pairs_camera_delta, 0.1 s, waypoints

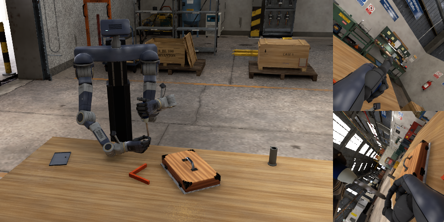R -95 150 1940, 76 -41 51, 63 24 -74, 0, tips 19 39 106, 20 51 108, 7 45 63, -10 43 56, -22 42 51. L -185 -27 1866, -100 6 2, 0 -27 96, 0, tips 64 -96 80, 22 -35 71, 5 -34 72, -11 -32 71, -29 -45 76. Base. Camera 946, -1 -93 -35

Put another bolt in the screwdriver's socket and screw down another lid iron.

R: position x=-1 y=+1 z=+1 thumb thumb_x=+1 thumb_y=+4 thumb_z=-2 index index_x=+1 index_y=-4 index_z=-3 middle middle_x=+0 middle_y=-1 middle_z=+1 ring ring_x=+0 ring_y=+0 ring_z=+0 little little_x=+0 little_y=+0 little_z=+0 | L: position x=+0 y=+1 z=+0 rotation rx=+0.0 ry=+0.1 rz=-0.3 thumb thumb_x=+0 thumb_y=+0 thumb_z=+0 index index_x=+0 index_y=-2 index_z=-6 middle middle_x=+0 middle_y=-3 middle_z=-8 ring ring_x=+0 ring_y=-3 ring_z=-6 little little_x=+0 little_y=+0 little_z=-2 | base forward=+0 left=+0 turn_left=+0.0
